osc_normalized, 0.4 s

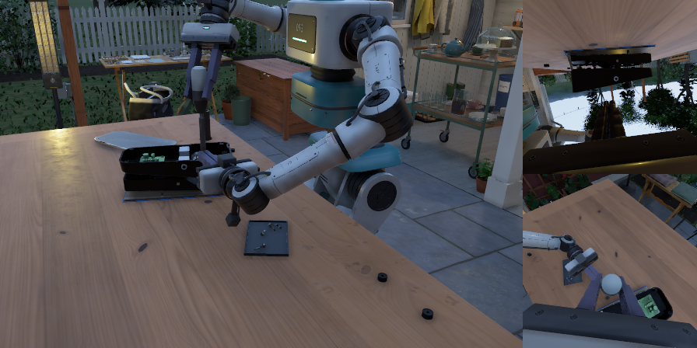R 477 187 1063, 32 39 -86, 76 -65 -1, 37. L 470 188 906, 17 -99 -1, 99 17 1, 3. Base. Camera 646 1205 1282, -28 -88 -38, -95 30 0

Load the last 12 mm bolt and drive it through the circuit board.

[0.003, 0.003, 0.022, 0.000, 0.000, 0.000, 0.58, 0.000, 0.000, 0.000, 0.000, 0.000, 0.000, 1.00, 0.000, 0.000, 0.000]
